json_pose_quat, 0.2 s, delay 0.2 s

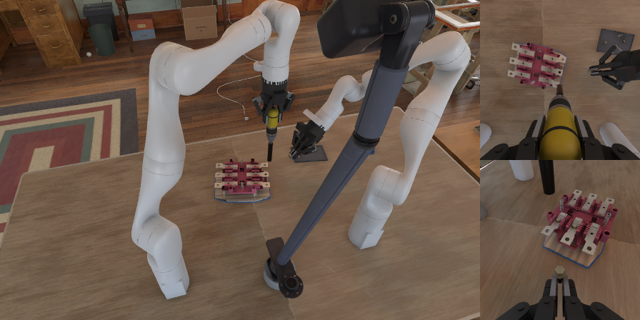R 390 -191 137, -19 68 -70, 97 24 -3, 5. L 347 -71 372, 0 -1 -100, 0 -100 1, 35. Camera -408 223 989, 68 -17 -71, -25 -97 -1
{"right": {"position": [0.390, -0.191, 0.137], "rotation": [0.311, -0.572, -0.725, -0.226], "gripper": 0.005}, "left": {"position": [0.347, -0.071, 0.372], "rotation": [0.004, 1.000, 0.001, -0.001], "gripper": 0.035}}

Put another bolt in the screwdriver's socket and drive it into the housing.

{"right": {"position": [0.365, -0.130, 0.158], "rotation": [0.407, -0.523, -0.681, -0.313], "gripper": 0.000}, "left": {"position": [0.349, -0.101, 0.396], "gripper": 0.000}}
